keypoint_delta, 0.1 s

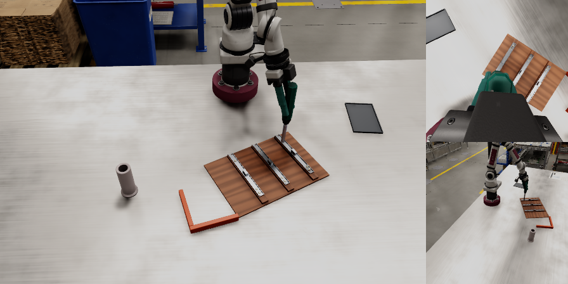R 215 677 791, 30 93 -21, -57 0 -82, 27. Camera 1591, 0 72 70, 100 0 0

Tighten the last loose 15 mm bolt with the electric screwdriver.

R501505500484500478516500523
